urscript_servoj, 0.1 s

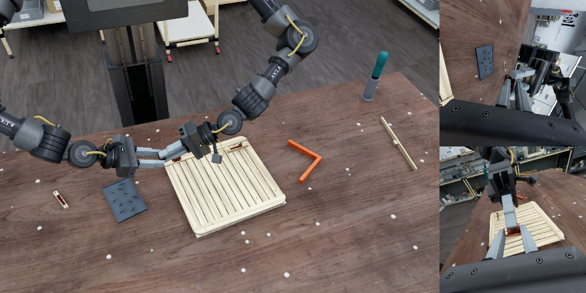R joints 59 34 -101 93 -9 18 -130, 470 -11 182, 0 93 -38, 100 0 0, 31. L joints 53 34 -89 93 -19 16 -44, 471 8 188, 0 -93 -38, 0 -38 93, 11. Torso joints 864. Base. Camera 1188 -60 1007, -64 21 -74, 30 95 1
servoj([1.0333, 0.5947, -1.7650, 1.6295, -0.1603, 0.3059, -2.2686]) # right
rq_move(182) # right
servoj([0.9330, 0.5952, -1.5574, 1.6286, -0.3383, 0.2810, -0.7687]) # left
rq_move(230) # left
set_torso([0.864])
set_base([0.000, 0.000, 0.0000])

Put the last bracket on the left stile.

rq_move(255) # right
servoj([0.9321, 0.5968, -1.5570, 1.6315, -0.3341, 0.2790, -0.7754]) # left
rq_move(255) # left
